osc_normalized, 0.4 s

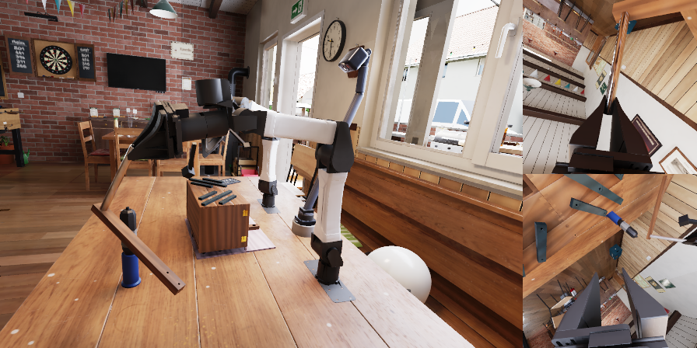R 392 -23 312, 66 47 -58, -14 84 53, 40. L 569 334 370, 96 24 -15, -28 90 -34, 15. Camera 474 923 483, -28 -93 -24, -96 27 7

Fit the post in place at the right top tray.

[0.082, -0.225, 0.229, 0.567, -0.058, -0.431, -0.05, -0.131, -0.382, 0.373, -0.241, -0.334, -0.174, 0.88]
